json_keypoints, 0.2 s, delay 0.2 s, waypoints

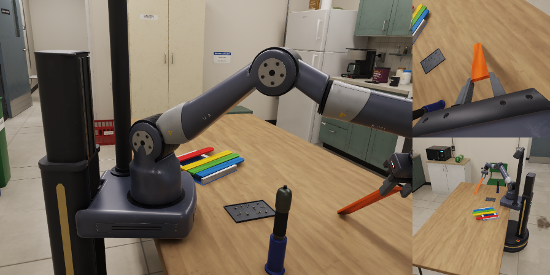R 634 -167 203, 3 57 -82, 100 -8 -1, 38. Base. Camera 157 -796 522, 5 95 -30, 100 -4 4
{"arm": {"points": [630.1, -234.8, 302.1, 605.6, -164.8, 203.6, 663.0, -169.1, 203.0]}, "base": [0.0, 0.0, 0.000]}

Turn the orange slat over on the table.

{"arm": {"points": [627.5, -260.8, 235.1, 619.0, -223.1, 121.0, 640.3, -224.8, 120.9]}, "base": [0.4, -0.5, 0.000]}
